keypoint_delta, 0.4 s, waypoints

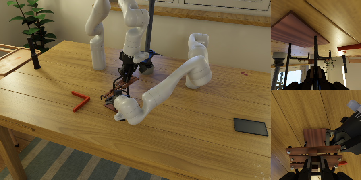R -44 603 996, -15 98 13, -67 0 -74, 17. L -110 718 977, -30 42 86, -95 -1 -32, 6. Camera 814, 0 57 82, 100 1 0

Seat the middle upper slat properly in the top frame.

R499493501494499493505500506 L501508501507501501495501497
